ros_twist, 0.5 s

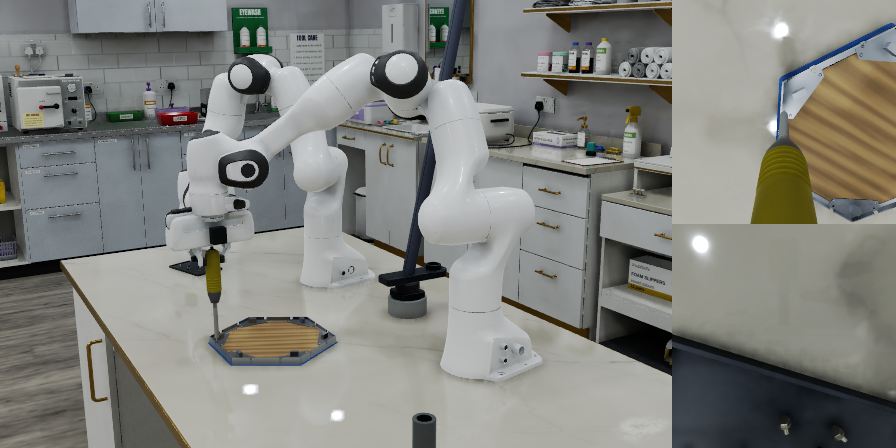R 344 -685 31, 0 0 -100, -61 79 0, 9. L 511 -19 216, 0 1 -100, -100 -7 0, 34. Camera 1062 1659 707, -45 -86 -23, -89 46 -2

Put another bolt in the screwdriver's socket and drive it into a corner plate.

right_twist: {linear: {x: 0.000, y: 0.002, z: -0.024}, angular: {x: 0.00, y: 0.00, z: 0.02}}
right_gripper: {position: 0.010}
left_twist: {linear: {x: 0.000, y: 0.000, z: -0.013}, angular: {x: 0.00, y: 0.00, z: 0.00}}
left_gripper: {position: 0.027}
